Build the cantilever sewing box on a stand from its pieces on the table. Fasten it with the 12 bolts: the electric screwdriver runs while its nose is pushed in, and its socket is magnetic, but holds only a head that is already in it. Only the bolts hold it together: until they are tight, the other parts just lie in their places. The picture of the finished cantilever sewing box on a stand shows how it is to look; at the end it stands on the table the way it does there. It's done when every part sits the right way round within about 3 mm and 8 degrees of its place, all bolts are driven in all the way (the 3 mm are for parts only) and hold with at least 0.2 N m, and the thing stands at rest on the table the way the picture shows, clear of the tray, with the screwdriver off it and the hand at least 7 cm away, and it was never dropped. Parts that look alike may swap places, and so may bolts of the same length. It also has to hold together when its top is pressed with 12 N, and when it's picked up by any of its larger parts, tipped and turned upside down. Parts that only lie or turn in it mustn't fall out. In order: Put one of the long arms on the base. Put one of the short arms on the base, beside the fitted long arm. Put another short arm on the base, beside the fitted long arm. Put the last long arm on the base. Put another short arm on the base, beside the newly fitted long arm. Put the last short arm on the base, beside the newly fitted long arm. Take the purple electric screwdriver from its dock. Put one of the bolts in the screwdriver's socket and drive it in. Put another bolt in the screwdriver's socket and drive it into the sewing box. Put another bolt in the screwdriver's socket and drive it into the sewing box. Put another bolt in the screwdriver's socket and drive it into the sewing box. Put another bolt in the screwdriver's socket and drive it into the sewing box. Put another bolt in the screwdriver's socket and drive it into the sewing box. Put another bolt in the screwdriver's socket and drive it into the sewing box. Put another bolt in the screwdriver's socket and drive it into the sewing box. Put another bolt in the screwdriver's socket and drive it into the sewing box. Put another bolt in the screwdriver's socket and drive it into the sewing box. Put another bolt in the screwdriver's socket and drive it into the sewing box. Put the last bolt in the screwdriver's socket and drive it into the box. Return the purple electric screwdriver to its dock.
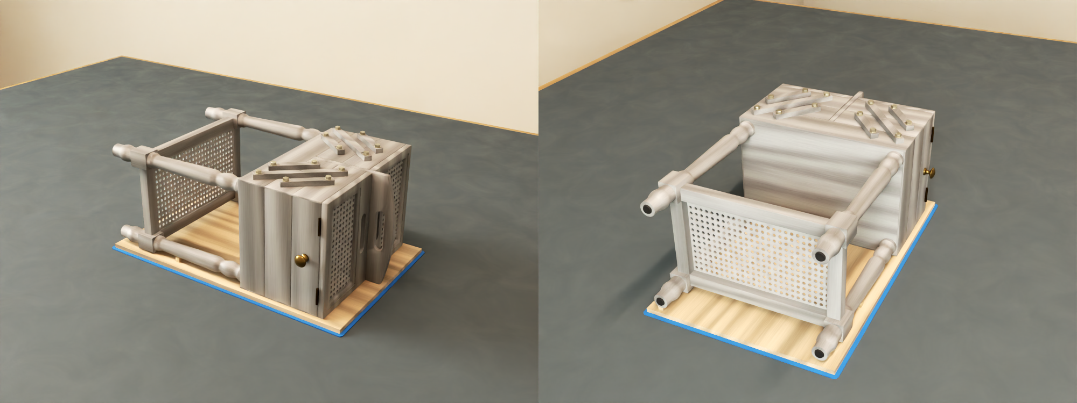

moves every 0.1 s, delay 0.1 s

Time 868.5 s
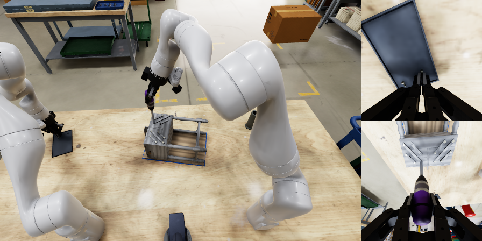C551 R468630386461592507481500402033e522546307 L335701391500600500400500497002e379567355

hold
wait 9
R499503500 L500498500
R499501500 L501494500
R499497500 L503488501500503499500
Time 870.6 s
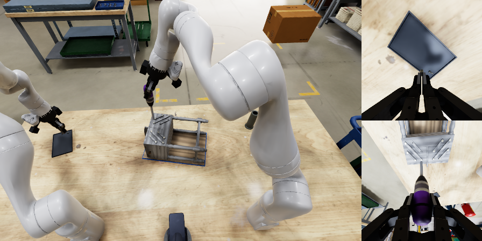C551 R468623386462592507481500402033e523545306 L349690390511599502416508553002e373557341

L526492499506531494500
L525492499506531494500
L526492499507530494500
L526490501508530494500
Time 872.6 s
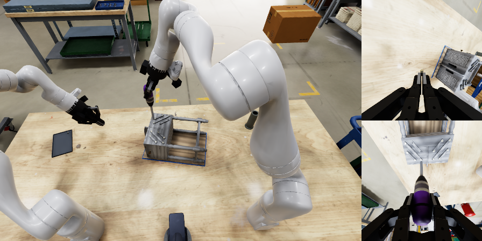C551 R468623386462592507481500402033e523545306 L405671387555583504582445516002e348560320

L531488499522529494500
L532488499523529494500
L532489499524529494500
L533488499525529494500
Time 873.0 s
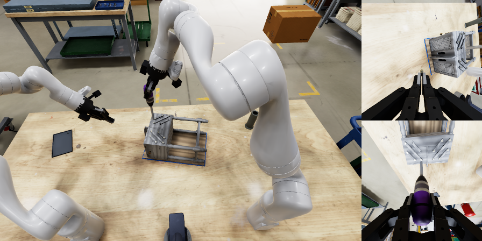C551 R468623386462592507481500402033e523545306 L418666387563577504573443462002e340568319

L532487500526527494500e480528505
L531487499527526494500
L529490498527526494500
L528491499527524495500
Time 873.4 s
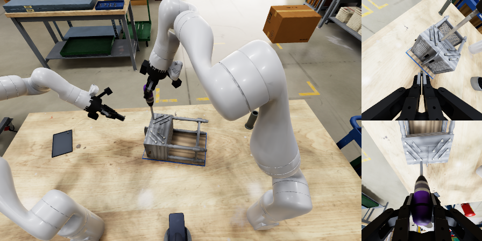C551 R468623386462592507481500402033e523545306 L432661387571570505543461419002e333579321

L526492498524521495500
L522492498519517496500
L515495498513512497500
L509497499508506498500e499505504
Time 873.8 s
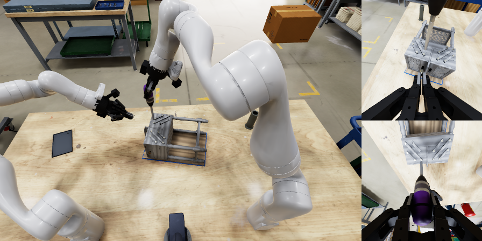C551 R468623386462592507481500402033e523545306 L442658386577563505512492401002e328591325

L504498500504502499500
hold
hold
hold
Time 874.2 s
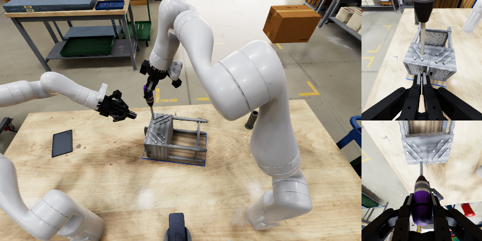C551 R468623386462592507481500402033e523545306 L445657386579562505507500400002e328592326

hold
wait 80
R501497500500499503500
R502495501500498506500
R504489502500496511500
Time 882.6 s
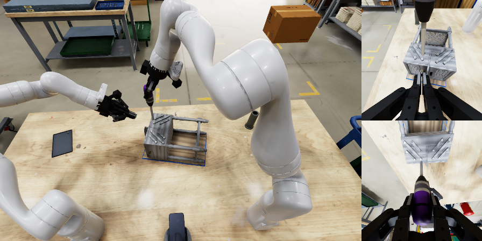C551 R468622386459591507482499402033e523545306 L445657386579562505507499400002e328592326

R504485502500494517500
R505482502500493521500e536485513
R505483501500492522500e538486517
R503486500500493520500e534490518
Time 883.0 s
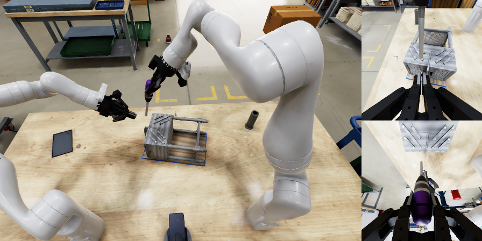C551 R469617387438578502492496400033e534540310 L445657386579562505507500400002e328592326

R501491500501495516500
R499497499500497511500
R498501500500498506500
R498504501
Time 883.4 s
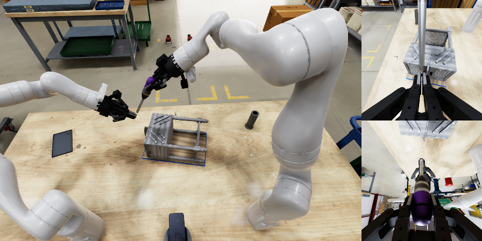C551 R470614387423564498499495400033e544537315 L445657386579562505507499400002e328592326

hold
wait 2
R500499500
hold
hold
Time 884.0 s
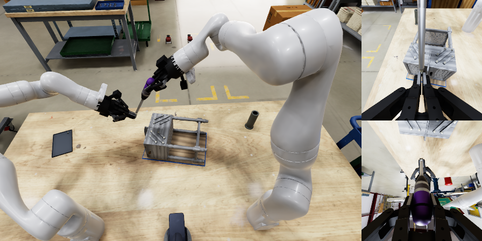C551 R469615387423564497500496400033e543538316 L445657386579562505507499400002e328592326

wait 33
R500501500
R501504500
R501506499
R501505500
R499504500
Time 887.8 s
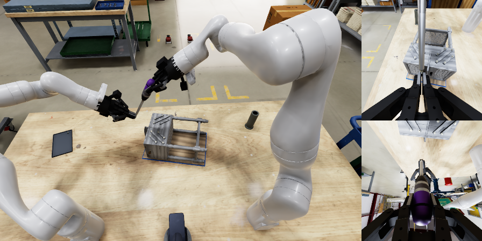C551 R469617387423564497500496400033e543538317 L445657386579562505507499400002e328592326

R499504500
R499503499
L500499500
hold
